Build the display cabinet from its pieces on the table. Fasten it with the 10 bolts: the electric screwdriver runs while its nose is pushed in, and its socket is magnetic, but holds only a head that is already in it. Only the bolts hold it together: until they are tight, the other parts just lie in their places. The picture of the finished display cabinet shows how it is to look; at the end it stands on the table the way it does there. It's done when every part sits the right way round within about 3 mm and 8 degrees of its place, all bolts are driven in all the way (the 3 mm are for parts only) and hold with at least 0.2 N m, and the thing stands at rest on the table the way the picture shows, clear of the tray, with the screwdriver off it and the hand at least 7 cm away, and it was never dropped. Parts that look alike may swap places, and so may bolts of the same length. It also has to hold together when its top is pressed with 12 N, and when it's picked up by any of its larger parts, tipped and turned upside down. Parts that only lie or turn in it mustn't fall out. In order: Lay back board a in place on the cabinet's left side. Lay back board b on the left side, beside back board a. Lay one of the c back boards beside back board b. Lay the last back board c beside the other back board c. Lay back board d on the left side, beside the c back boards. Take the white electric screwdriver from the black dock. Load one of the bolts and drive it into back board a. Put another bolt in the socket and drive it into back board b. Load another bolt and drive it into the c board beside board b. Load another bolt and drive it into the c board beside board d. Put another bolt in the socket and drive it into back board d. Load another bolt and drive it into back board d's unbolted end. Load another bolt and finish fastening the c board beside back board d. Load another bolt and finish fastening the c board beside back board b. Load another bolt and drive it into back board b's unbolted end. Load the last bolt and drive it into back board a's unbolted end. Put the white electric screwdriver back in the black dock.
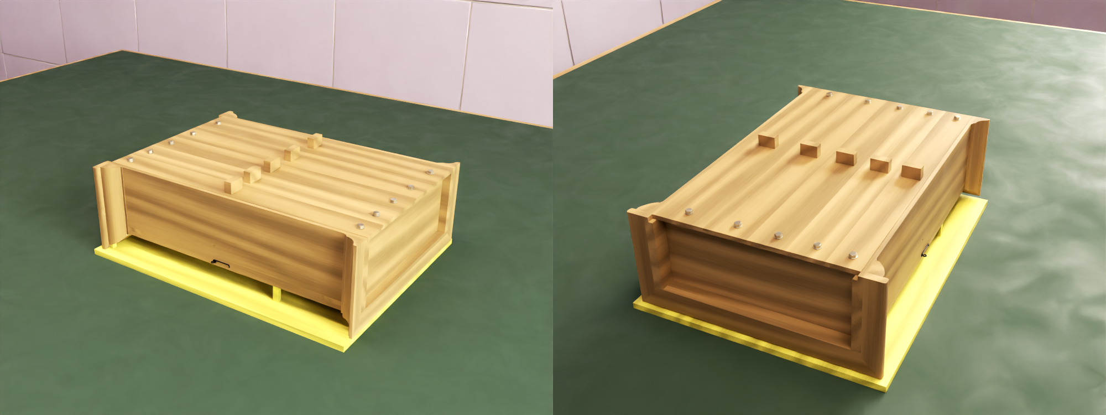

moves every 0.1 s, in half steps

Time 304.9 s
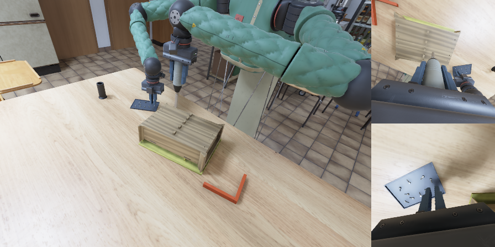C539 R468651471500600501596500472009e435558585 L502584410500600501412499547037e611543348

R501506502
hold
R501498502
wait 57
R501500504
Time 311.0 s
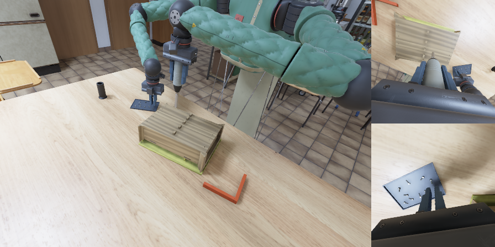C539 R468652471500600501596500472009e435559585 L502584410500600501412499547037e611543348

R502504509500498500500
R501508511500496500500
R503512511
R504512509498498499500
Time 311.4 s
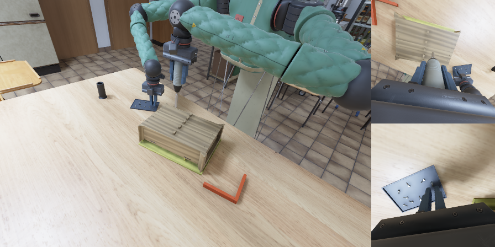C539 R469654472500600501597500474009e435560586 L502584410500600501412499547037e611543348

R503510505
R501506502500500500500
R501502502
hold
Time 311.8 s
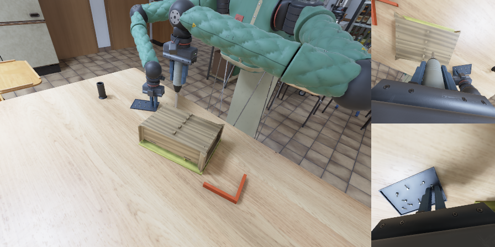C539 R469656472500600500597500474009e435561587 L502584410500600501412499547037e611543348

hold
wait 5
R501502502
R501504502
R501504502
